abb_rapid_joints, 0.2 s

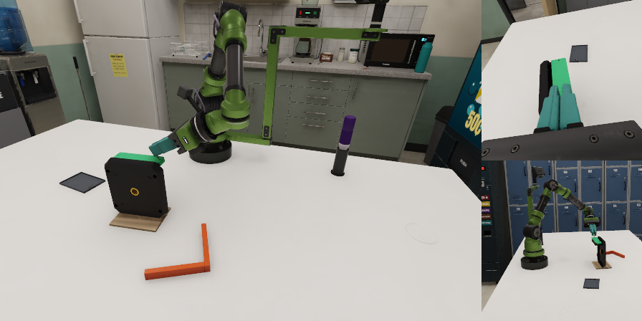R joints -49 28 -24 106 -76 97 -78, 373 12 193, 8 -88 -48, -100 -8 0, 5. Camera 877 353 468, -86 -22 -47, -26 96 3
MoveAbsJ [-48.6,27.8,-23.7,105.6,-75.7,97.3,-78.0], vmax, fine, tool0;
g_MoveTo 5.4;

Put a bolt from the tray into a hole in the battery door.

MoveAbsJ [-48.7,28.0,-23.6,105.5,-75.6,97.4,-77.9], vmax, fine, tool0;
g_MoveTo 5.2;
